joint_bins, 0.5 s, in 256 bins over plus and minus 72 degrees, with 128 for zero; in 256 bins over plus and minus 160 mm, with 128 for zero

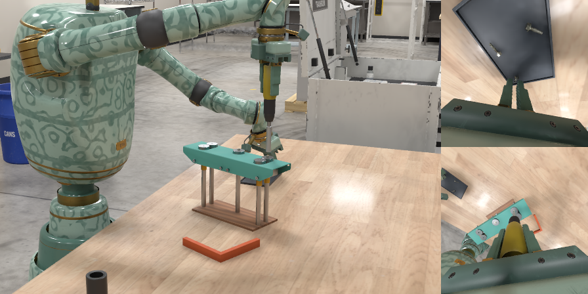R joints 112 4 -91 41 143 -125 33, 615 -79 357, 0 0 -100, 75 -66 0, 34. L joints 44 40 -50 92 63 -110 -54, 526 336 25, 24 33 -91, -80 61 1, 10. Torso joints 312. Base. Camera 1033 -1606 635, -32 91 -26, 94 34 1

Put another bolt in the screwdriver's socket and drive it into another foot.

129 128 128 127 129 127 128 56 128 128 128 126 126 131 126 23 128 128 128 128
